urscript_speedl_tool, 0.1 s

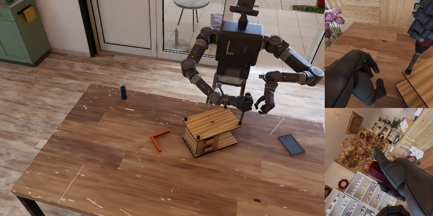R 496 934 1068, 96 -28 10, 7 -10 -99, 0, tips 66 97 76, 21 33 81, 5 28 67, -11 26 62, -27 36 71. L 544 1074 1107, -56 82 -15, -26 0 97, 5, tips 17 -33 107, 18 -62 108, 6 -44 74, -10 -40 66, -22 -39 59. Base. Camera 2065, -1 69 73, 100 1 0

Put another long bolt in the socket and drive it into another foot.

speedl(in_tool([-0.003, -0.006, -0.004, 0.00, 0.00, 0.00]), a=5) # right
rq_move(255) # right
set_thumb([0.000, 0.000, 0.000]) # right
set_index([0.000, 0.000, 0.000]) # right
set_middle([-0.004, -0.009, -0.014]) # right
set_ring([0.000, 0.000, 0.000]) # right
set_little([0.000, 0.000, 0.000]) # right
speedl(in_tool([0.002, 0.002, 0.001, 0.00, 0.00, 0.00]), a=5) # left
rq_move(241) # left
set_thumb([0.000, 0.000, 0.000]) # left
set_index([0.000, 0.000, 0.000]) # left
set_middle([0.000, 0.000, 0.000]) # left
set_ring([0.000, 0.000, 0.000]) # left
set_little([0.000, 0.000, 0.000]) # left
set_base([0.000, 0.000, 0.00])
